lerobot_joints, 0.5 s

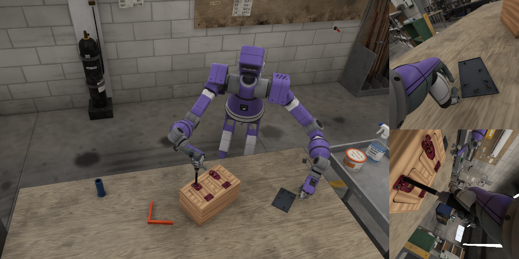R joints 83 19 -10 63 78 -70 -132, 737 -151 302, 91 27 -33, -31 95 -7, 0, tips 65 96 78, 21 30 72, 6 27 61, -11 24 57. L joints 36 53 -6 82 75 -55 -9, 512 400 36, -2 -27 -96, -100 9 -1, 7, tips 17 -31 106, 18 -63 108, 7 -43 74, -10 -40 66. Torso joints 417. Base. Camera 1686 42 1386, -75 -17 -64, -25 97 3
{"right_j1.pos": 83.1, "right_j2.pos": 19.2, "right_j3.pos": -10.2, "right_j4.pos": 63.4, "right_j5.pos": 78.2, "right_j6.pos": -70.1, "right_j7.pos": -132.2, "right_grip.pos": 0, "right_thumb_x.pos": 64.6, "right_thumb_y.pos": 96.4, "right_thumb_z.pos": 77.8, "right_index_x.pos": 21.0, "right_index_y.pos": 30.0, "right_index_z.pos": 71.8, "right_middle_x.pos": 5.6, "right_middle_y.pos": 27.4, "right_middle_z.pos": 60.9, "right_ring_x.pos": -11.4, "right_ring_y.pos": 24.1, "right_ring_z.pos": 57.3, "left_j1.pos": 36.3, "left_j2.pos": 53.3, "left_j3.pos": -5.9, "left_j4.pos": 82.4, "left_j5.pos": 74.8, "left_j6.pos": -54.7, "left_j7.pos": -8.9, "left_grip.pos": 7, "left_thumb_x.pos": 17.3, "left_thumb_y.pos": -31.1, "left_thumb_z.pos": 106.0, "left_index_x.pos": 17.8, "left_index_y.pos": -62.7, "left_index_z.pos": 107.6, "left_middle_x.pos": 6.6, "left_middle_y.pos": -43.4, "left_middle_z.pos": 73.9, "left_ring_x.pos": -9.8, "left_ring_y.pos": -40.2, "left_ring_z.pos": 65.9, "t1.pos": 417.4, "forward.pos": 0.0, "left.pos": 0.0, "turn_left.pos": 0.0}

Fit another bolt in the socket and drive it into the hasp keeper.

{"right_j1.pos": 82.1, "right_j2.pos": 18.9, "right_j3.pos": -9.7, "right_j4.pos": 63.4, "right_j5.pos": 78.5, "right_j6.pos": -69.1, "right_j7.pos": -134.0, "right_grip.pos": 0, "right_thumb_x.pos": 64.6, "right_thumb_y.pos": 95.2, "right_thumb_z.pos": 80.2, "right_index_x.pos": 21.3, "right_index_y.pos": 30.2, "right_index_z.pos": 66.4, "right_middle_x.pos": 5.7, "right_middle_y.pos": 30.7, "right_middle_z.pos": 59.0, "right_ring_x.pos": -11.3, "right_ring_y.pos": 27.0, "right_ring_z.pos": 51.4, "left_j1.pos": 36.4, "left_j2.pos": 53.3, "left_j3.pos": -6.0, "left_j4.pos": 82.3, "left_j5.pos": 74.8, "left_j6.pos": -54.8, "left_j7.pos": -9.0, "left_grip.pos": 7, "left_thumb_x.pos": 18.1, "left_thumb_y.pos": -30.5, "left_thumb_z.pos": 106.7, "left_index_x.pos": 18.1, "left_index_y.pos": -62.9, "left_index_z.pos": 108.3, "left_middle_x.pos": 6.6, "left_middle_y.pos": -43.5, "left_middle_z.pos": 73.7, "left_ring_x.pos": -9.8, "left_ring_y.pos": -40.2, "left_ring_z.pos": 66.0, "t1.pos": 417.2, "forward.pos": 0.1, "left.pos": -0.1, "turn_left.pos": 0.0}
